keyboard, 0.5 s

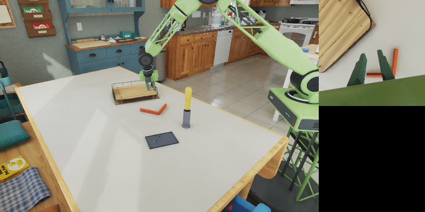R -54 501 1180, 11 96 24, 99 -8 -15, 30. Base. Camera 600, 0 47 89, 100 1 0

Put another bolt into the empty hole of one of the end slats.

> d13 r2 s105 k5 q18 l1
